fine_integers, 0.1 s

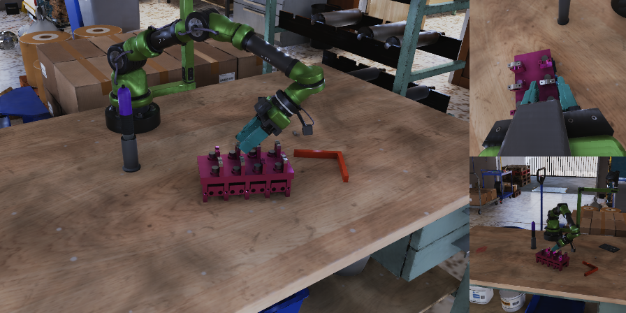R 461 107 110, -30 -63 -72, -91 43 0, 40. Camera 1270 -463 631, -72 49 -49, 55 84 2
46127,10685,11037,13078,-20566,5279,4005

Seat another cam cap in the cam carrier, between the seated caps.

46126,10685,13137,13085,-20564,5282,4005
